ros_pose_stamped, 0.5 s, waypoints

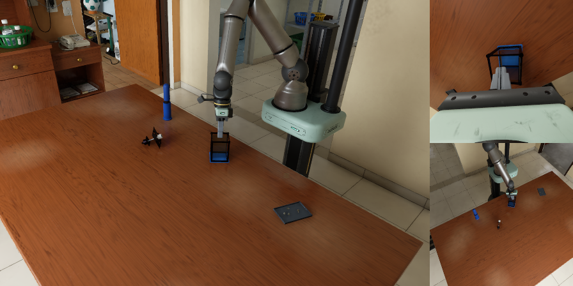R 418 -62 119, 15 15 -98, -64 -74 -21, 0. Base. Camera 1297 812 848, -59 -61 -53, -73 68 4
pose: {position: {x: 0.4184, y: -0.0621, z: 0.1186}, orientation: {x: -0.931, y: 0.348, z: -0.045, w: 0.098}}
gripper: {position: 0.0000}
base: {forward: 0.0000, left: 0.0000, turn_left: 0.000}

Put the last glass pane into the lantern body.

pose: {position: {x: 0.4186, y: -0.0613, z: 0.1132}, orientation: {x: -0.932, y: 0.347, z: -0.045, w: 0.097}}
